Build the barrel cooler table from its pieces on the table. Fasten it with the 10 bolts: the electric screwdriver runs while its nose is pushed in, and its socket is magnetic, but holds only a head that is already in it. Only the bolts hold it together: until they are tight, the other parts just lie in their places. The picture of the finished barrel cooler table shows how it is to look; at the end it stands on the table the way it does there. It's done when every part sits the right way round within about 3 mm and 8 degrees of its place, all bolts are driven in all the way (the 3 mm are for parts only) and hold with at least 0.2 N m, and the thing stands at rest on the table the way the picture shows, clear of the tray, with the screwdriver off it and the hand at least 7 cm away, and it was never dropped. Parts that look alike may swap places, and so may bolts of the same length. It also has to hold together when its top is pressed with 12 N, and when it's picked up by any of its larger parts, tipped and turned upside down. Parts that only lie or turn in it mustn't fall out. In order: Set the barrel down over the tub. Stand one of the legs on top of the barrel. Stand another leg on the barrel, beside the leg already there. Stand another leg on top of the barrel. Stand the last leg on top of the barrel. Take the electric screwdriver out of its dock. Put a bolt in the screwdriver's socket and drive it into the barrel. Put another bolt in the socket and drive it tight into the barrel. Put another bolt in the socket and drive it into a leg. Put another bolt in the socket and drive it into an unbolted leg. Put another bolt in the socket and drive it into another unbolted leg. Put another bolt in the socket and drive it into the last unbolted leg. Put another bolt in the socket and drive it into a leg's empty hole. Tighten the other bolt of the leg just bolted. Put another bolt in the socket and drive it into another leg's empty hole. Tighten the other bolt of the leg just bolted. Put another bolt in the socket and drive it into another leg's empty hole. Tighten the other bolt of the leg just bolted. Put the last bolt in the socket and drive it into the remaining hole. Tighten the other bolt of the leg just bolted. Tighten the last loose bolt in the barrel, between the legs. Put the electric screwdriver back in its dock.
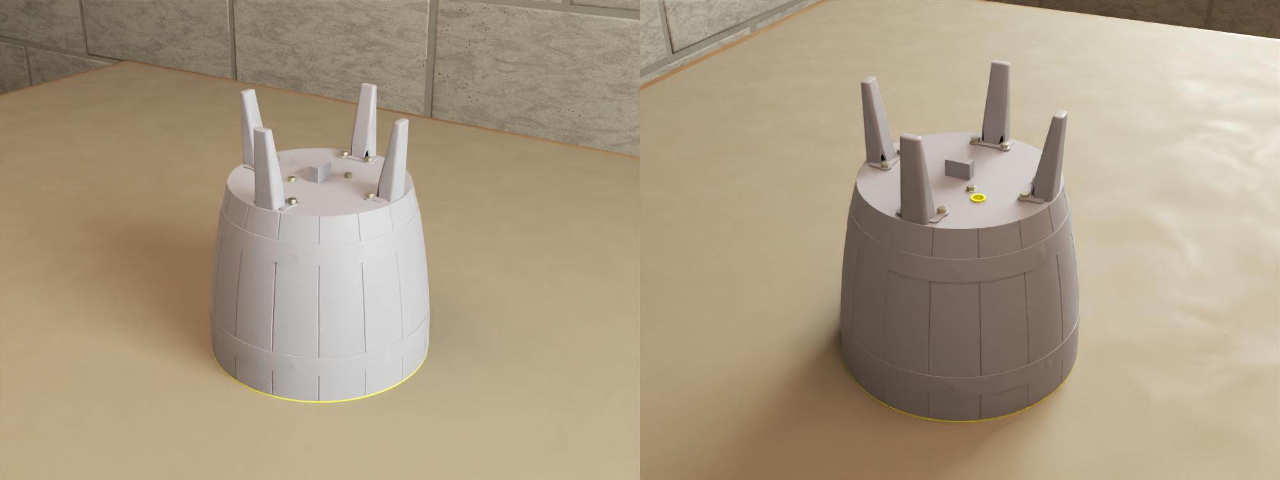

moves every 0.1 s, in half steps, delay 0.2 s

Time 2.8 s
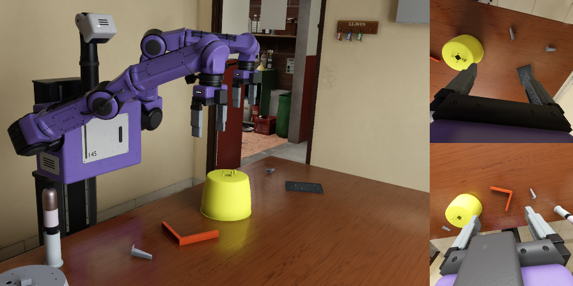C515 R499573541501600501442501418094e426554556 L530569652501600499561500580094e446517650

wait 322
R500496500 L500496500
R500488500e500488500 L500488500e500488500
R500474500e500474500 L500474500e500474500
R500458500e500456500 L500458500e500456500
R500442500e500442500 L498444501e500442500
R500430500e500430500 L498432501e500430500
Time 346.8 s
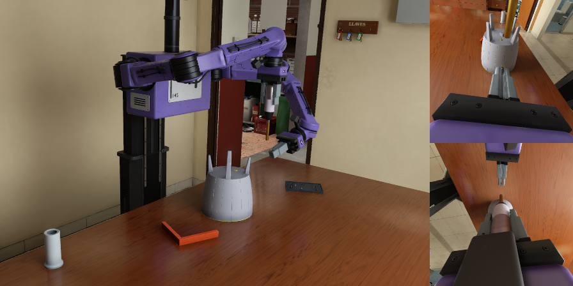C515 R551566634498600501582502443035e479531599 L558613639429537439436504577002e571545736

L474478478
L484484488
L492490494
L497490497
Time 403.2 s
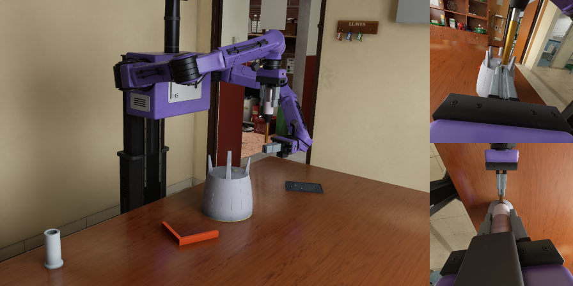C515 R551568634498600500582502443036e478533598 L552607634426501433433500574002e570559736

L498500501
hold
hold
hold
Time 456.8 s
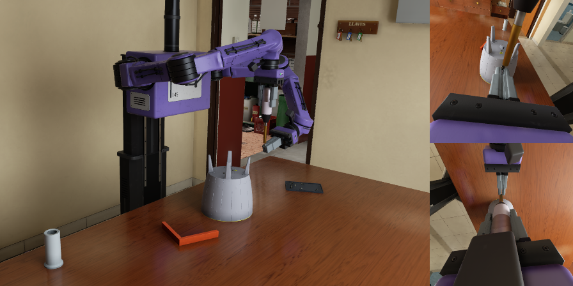C515 R549569634499600501582501443035e477533596 L552607634430535437433500574002e571540735

R500504500
R500506500
R500506500
R500506500 L498496501498500501500
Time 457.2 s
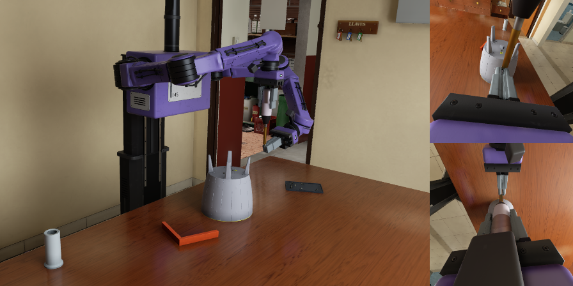C515 R549569634499600501582501443035e477533596 L552607634430535437433500574002e571540735

R500506500 L498496501497500503500
L498496499490500509500
L498496499482500519500
L497496497474500525500
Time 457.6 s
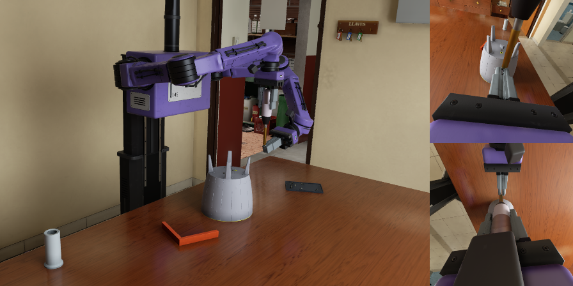C515 R549570634499600501582501443035e477534596 L552607634430534437433500574003e571540735

L497496497471500530500
L498496499471500530500
L498496499473500530500
R498500501 L498496499479500522500
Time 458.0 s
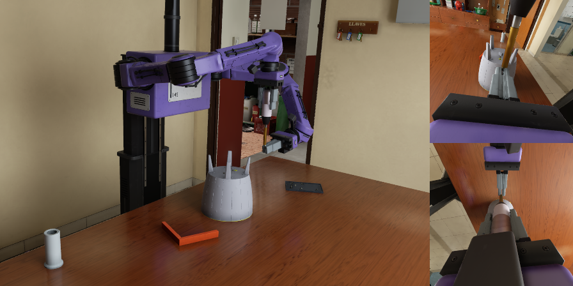C515 R549570634499600500582501443035e477534596 L552607634427517434433501574003e571548735

R498496501
R498492501 L498496501
R498490501
R501488502
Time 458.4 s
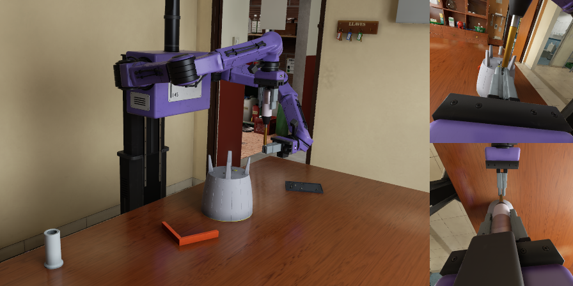C515 R549570634500600500582501443035e477534596 L552607633426502433433501574003e570556734

R505486503
R509488504
R510492506
R505494505
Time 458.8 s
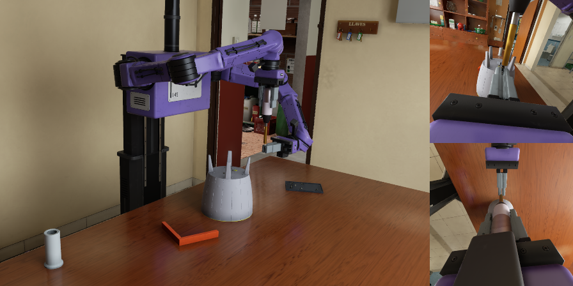C515 R550568634499600501582501443035e477533597 L551607633426501433433501574002e570557734

R502494501
hold
R498494499
hold
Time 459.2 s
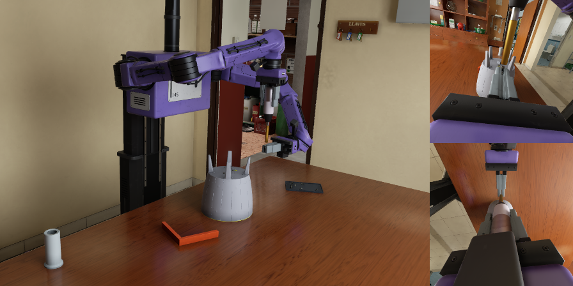C515 R551568634499600500582501443035e478532598 L551607634426501433433501574002e570557734

hold
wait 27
R498498501
R492498500 L498500501507500494500
R487500497 L501500502512500489500
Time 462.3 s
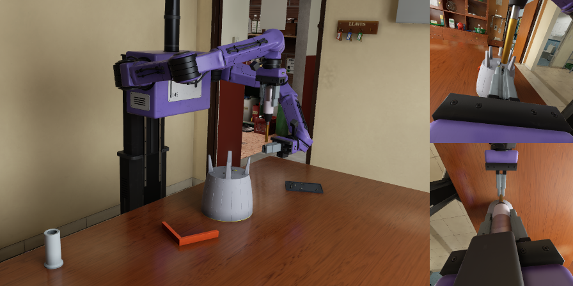C515 R551567634499600500582501443035e478532598 L551607633426501433433501574002e570557734

R487502497 L501498502512500489500
R491504498 L501498502506500492500
R496506501
R500506500
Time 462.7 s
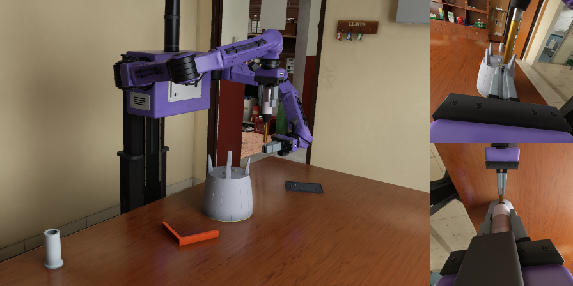C515 R549568634499600500582501443035e477532597 L551607634426508433433501574002e570554735

R500508500
R498506501
R498506501
R498504501
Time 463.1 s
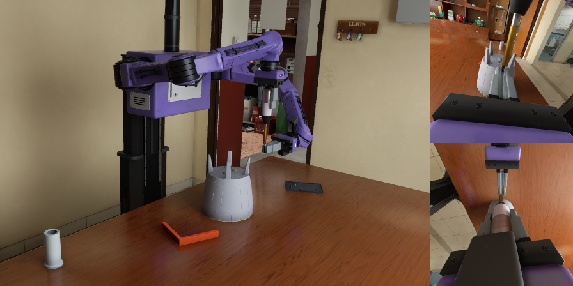C515 R549569634499600500582501443035e477533596 L552607634426509433433501574002e570553735

R498504501
R499504502
R498504501 L498496499493500506500
R498504501 L498494499489500513500
R498500501 L498496499487500514500
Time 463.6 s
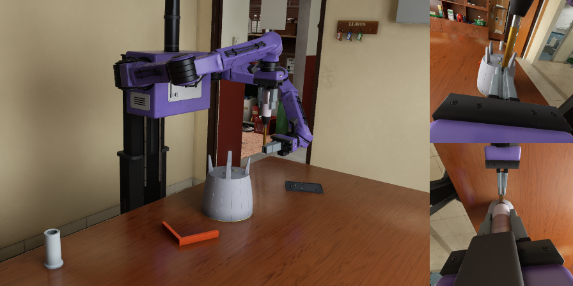C515 R549570634499600500582501443035e477534596 L552607634426509433433501574002e570553735

R500496500 L498496499
R501492502
R499490502
R501488504
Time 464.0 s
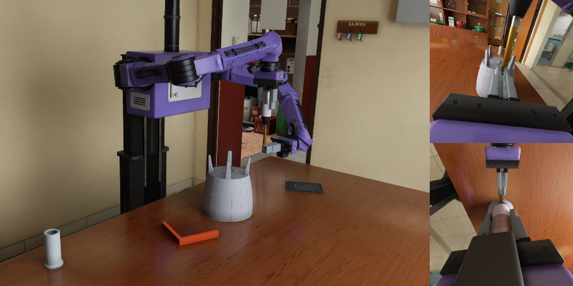C515 R549570634499600500582501443035e477534596 L551607634426502433433501574003e570556734

R505488503
R509488502
R511492501
R509494502
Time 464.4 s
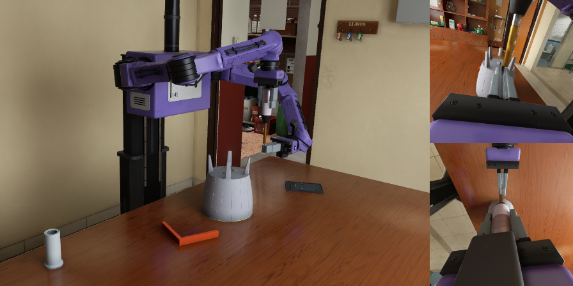C515 R549569634499600500582501443035e477533597 L551607633426500433433501574002e570557734

R504494501
hold
R498494501
hold
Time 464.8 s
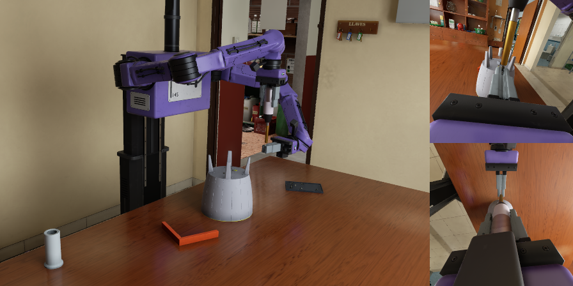C515 R551568634499600500582501443035e478532598 L551607633426500433433501574002e570557734

hold
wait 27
R498498501
R491498498
R487500497
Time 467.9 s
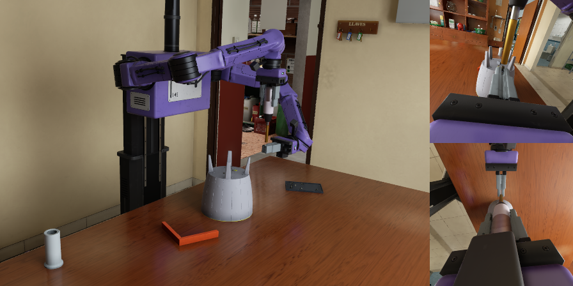C515 R551567634499600500582501443035e478532598 L551607633426500433433501574002e570557734

R487502497
R492504500
R496506501
R499506502
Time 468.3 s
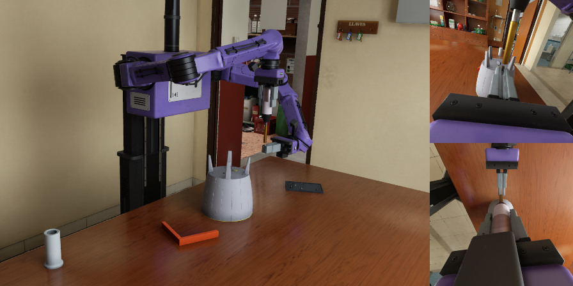C515 R549568634499600500582501443035e477532597 L551607633426500433433501574002e570557734

R500506500
R500506500
R500506500
R500506500
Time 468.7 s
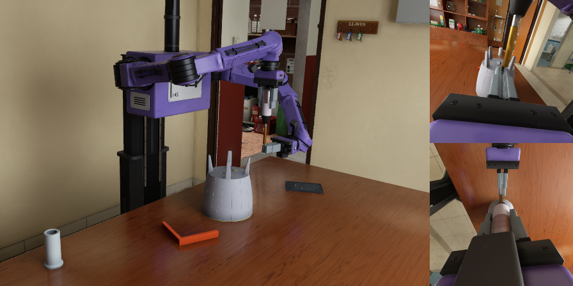C515 R549570634499600500582501443035e477533596 L551607634426500433433501574002e570557734

hold
hold
R498504501
hold
R498500501
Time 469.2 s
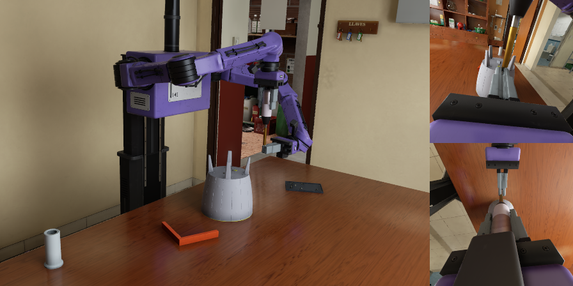C515 R549570634499600501582501443035e477534596 L551608634426501433433501574002e570557734

R498496501
R498492501
R500488500
R502488501
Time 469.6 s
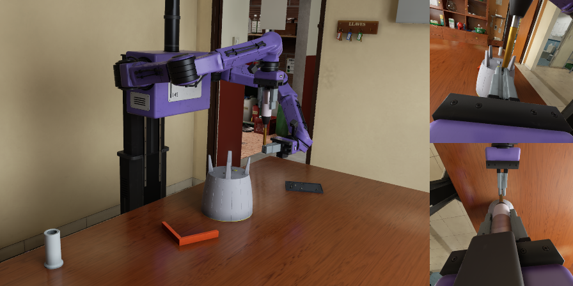C515 R549570634499600500582501443035e477534596 L551607633426501433433501574002e570557734

R507488502
R509490504
R509492504
hold
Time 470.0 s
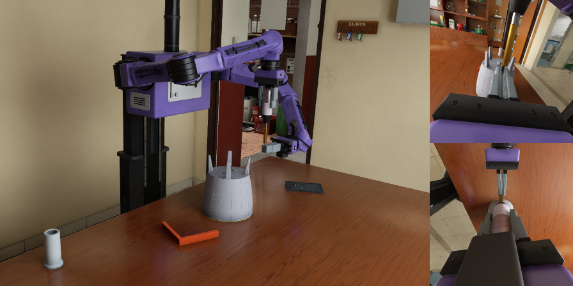C515 R550568634499600501582501443035e477533597 L551607633426500433433501574002e570557734

R502494501
hold
hold
hold
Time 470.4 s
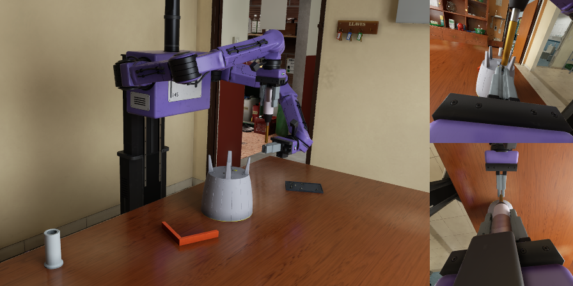C515 R551568634499600500582501443035e478532598 L551607633426500433433501574002e570557734

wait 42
R498498499
R495500495
R492504492
R492504494
R495504497
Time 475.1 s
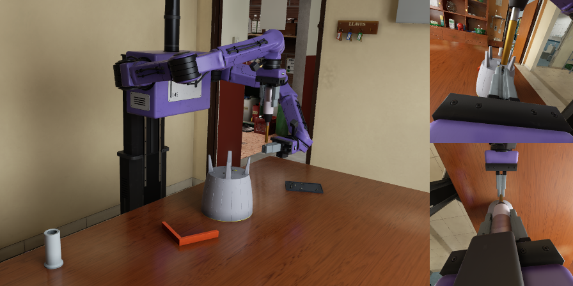C515 R550568634499600500582501443035e477532597 L551607634426500433433501574002e570557734

hold
R498502501
R498502501
R498502501
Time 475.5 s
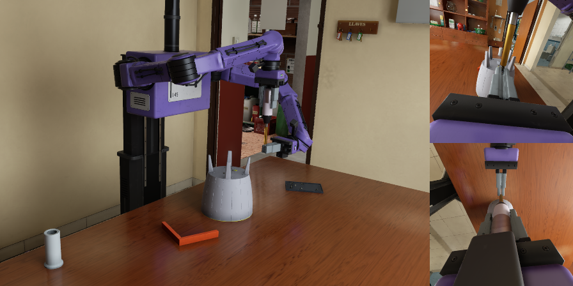C515 R550569633499600501582501443035e477533597 L551607633426500433433501574002e570557734

R498502501
R498502501
R498504501
R499506502
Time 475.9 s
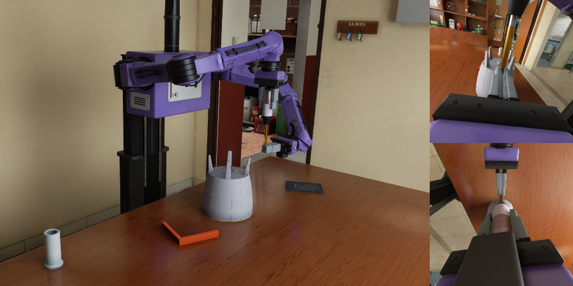C515 R550570633499600500582501443035e477533596 L551607633426500433433501574002e570557734

R501510502
R500510500
R500510500
hold
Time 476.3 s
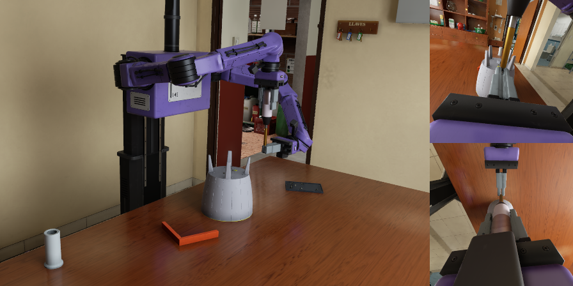C515 R550570633499600500582501443035e477534596 L551608634426501433433501574002e570557734

hold
hold
R500500500
R500496500
R500494500
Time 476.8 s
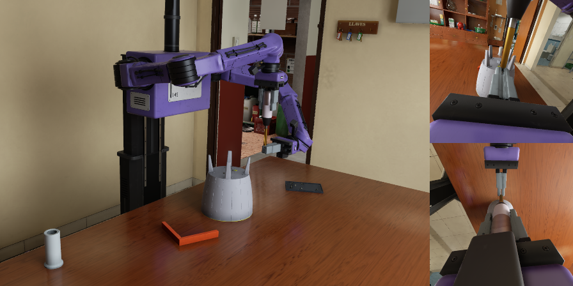C515 R550571633499600500582501443035e477534596 L551608634426501433433501574002e570557734

R500496500
hold
hold
R500500500
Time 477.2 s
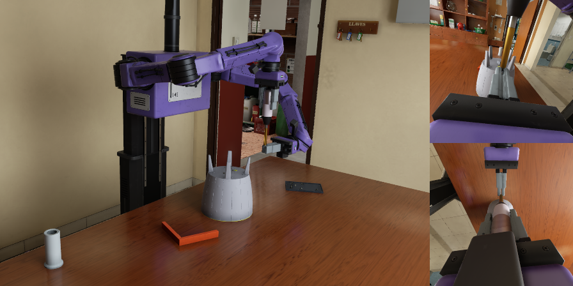C515 R550570633499600500582501443035e477533597 L551607633426501433433501574002e570557734

L498498501500500500500
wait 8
R500504500
R500506500
R500512500
R500512500
R500512500 L500496500
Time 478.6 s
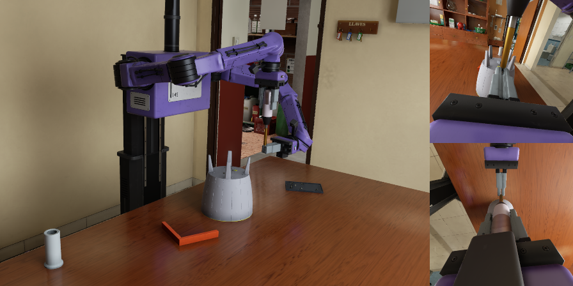C515 R550570633499600501582501443035e477534597 L551607634426501433433501574002e570557734

hold
R498506501
hold
R498506499500500500500
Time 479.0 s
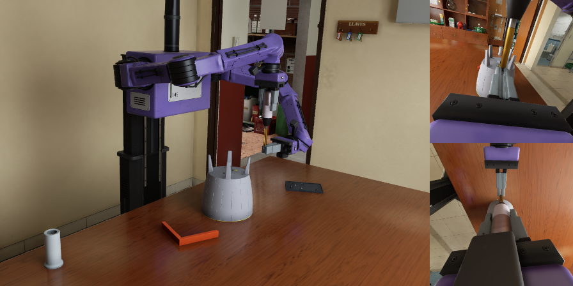C515 R550571633499600501582501443035e477534596 L551608634426502433433501574002e570557734

hold
hold
R500504500
R498500501
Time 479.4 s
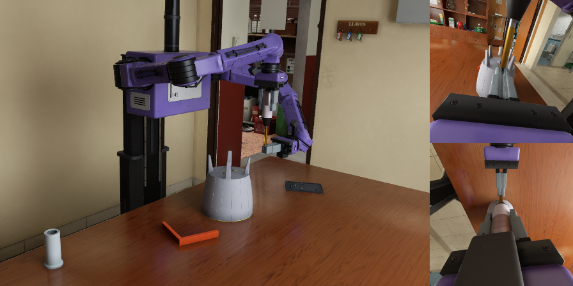C515 R550571633499600501582501443035e477534596 L551608634426502433433501574002e570556734

R498494501500500500500
R498494501
R498494501 L498496501
hold
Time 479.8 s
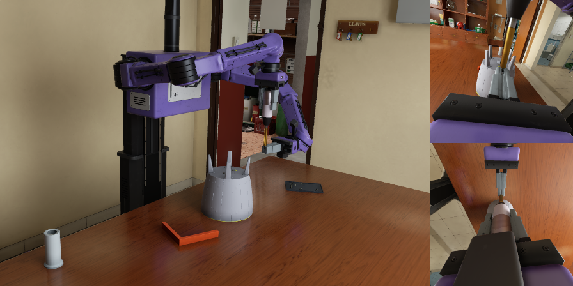C515 R550570633499600500582501443035e477534596 L551607633426502433433501574002e570556734

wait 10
R499502502
R499506502
R499510502
R501514502
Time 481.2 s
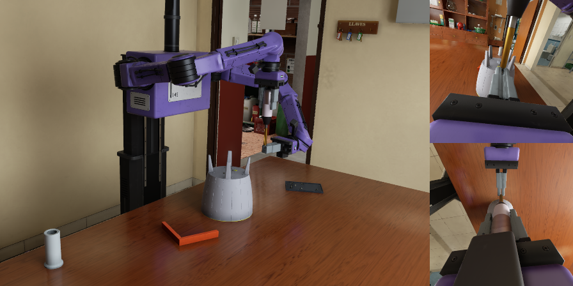C515 R550570633499600501582501443035e477533596 L551607634426501433433501574002e570557734

R501512502
R501510502
R498508501
hold
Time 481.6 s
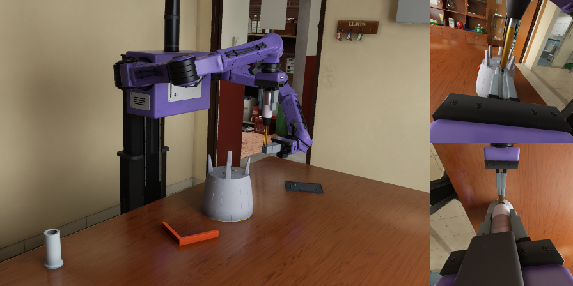C515 R550571633499600500582501443035e477534596 L551608634426502433433501574002e570557734

R498504499
R499504498 L500494500499498502509
hold
R502504499 L500498500
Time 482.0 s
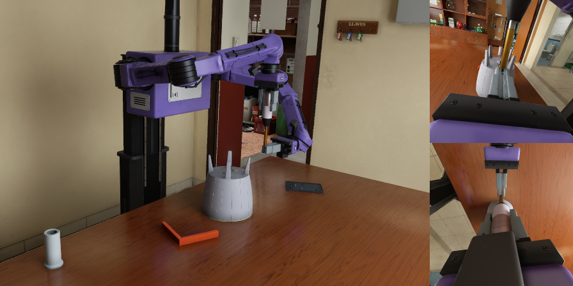C515 R550571633499600500582501443035e477534596 L551608634425502433433501575003e570557734

L498496501498500501500
R499504502
L498496501
R498498501 L500500500500500500500
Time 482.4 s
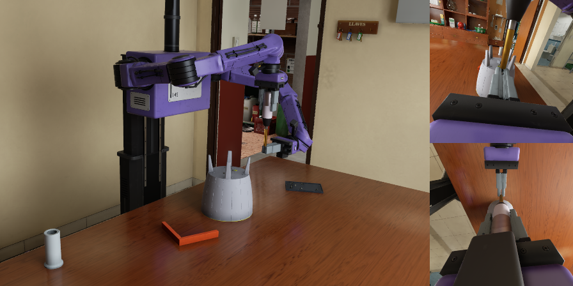C515 R550571633499600501582501443035e477534596 L551608634426501433433501574003e570557734

R500496500500500500500
hold
R500500500
hold
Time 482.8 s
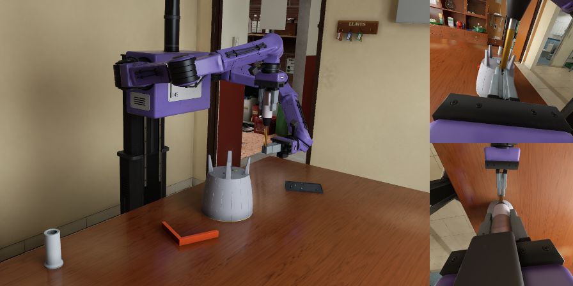C515 R550571633499600501582501443035e477534596 L551608634425502433433501575003e570556734

R498502501 L498498501
R498506499
R498510499
R498506499
R498498499
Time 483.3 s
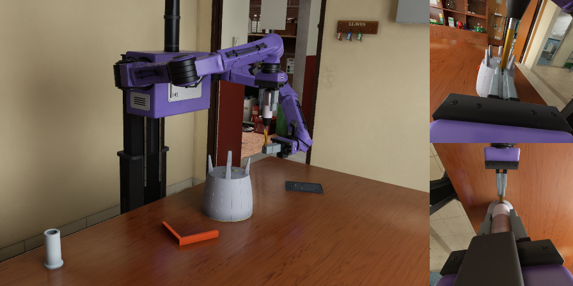C515 R550571633499600501582501443035e477534596 L551608634426502433433501574003e570557734

R498494499
R498492501
hold
R500496500501500502500
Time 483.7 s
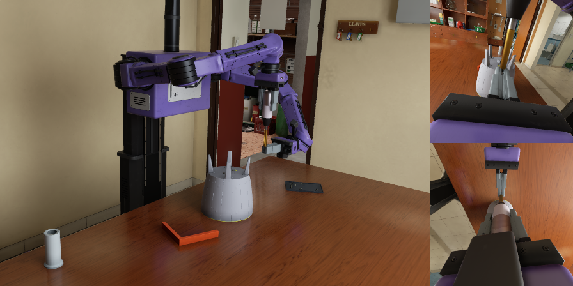C515 R550571633499600501582501443035e477534596 L551608633425502433433501575003e570556734

hold
hold
hold
hold
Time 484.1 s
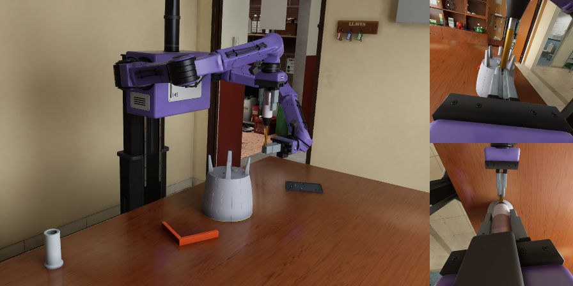C515 R550571633499600501582502443035e477534596 L551608633425502433433501575003e570556734

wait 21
L500500500500500500514
L500500500500500500509
hold
hold
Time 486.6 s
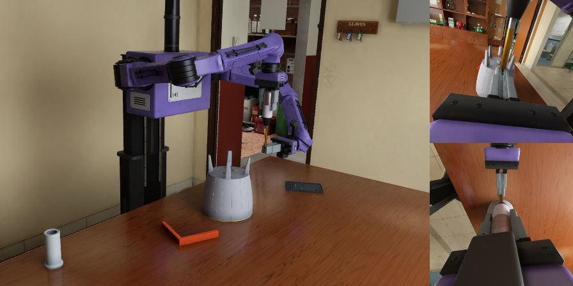C515 R550571633499600501582502443035e477534596 L551608634425502433433501575007e570557734

R498492501 L498502501
R498472499 L498506501
R490456494 L496512499501500498500
R469454477 L490512494505500495500
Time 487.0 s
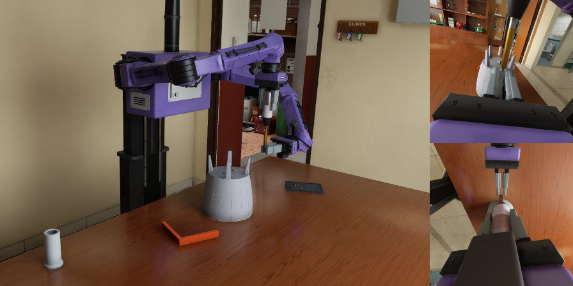C515 R550571633498600501582502443035e477534596 L551608633425502433433501575012e570557734

R444468459 L482510486510500489500
R418486439 L471506475516500483500
R404498426 L459504461523498476500
R396506420 L451504453529498468500
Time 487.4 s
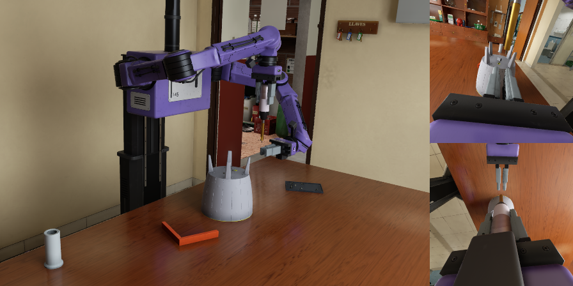C515 R545565630499600501582502443035e474531594 L550610632426506433433501575012e570556733

R392508419 L448504450532498465497
R388508420 L448504452534500462500
R388506420 L449504453534500462500
R388506420 L451504455532500465497
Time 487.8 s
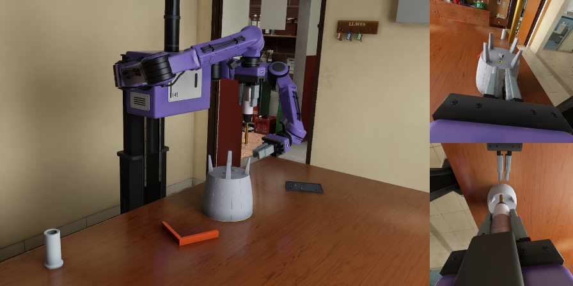C515 R529566617499600501582501443035e459532582 L542610625429528436433500574007e570547728

R393508422 L454504458529498468500
R406514433 L456510460522498474506
R426526447 L457518462516498481500
R455544468 L459526461510500489500
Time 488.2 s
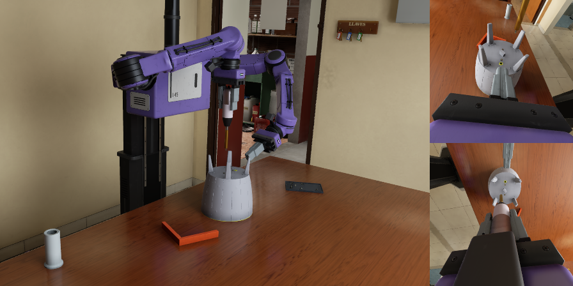C515 R511567604499600501582501443035e440535574 L534611618436551442433500574000e566534718

R478560485 L462530466
R493566498 L469526475
R499560502 L479520483
R499544504 L487512491
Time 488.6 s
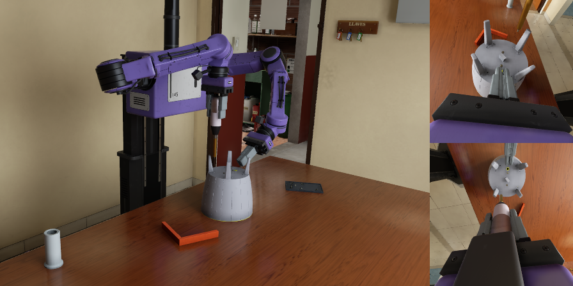C515 R504574599499600501582502443035e428538572 L528614612440558446433500574002e561531708

R499526502
R501514502 L498504499
R501508502 L500504500
R501506502 L500506500
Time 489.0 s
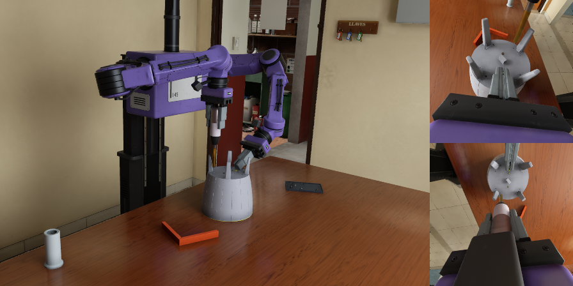C515 R504582599499600501582502443035e427542571 L526617610440558446433500574002e560533705

R500506500
hold
hold
R500498500
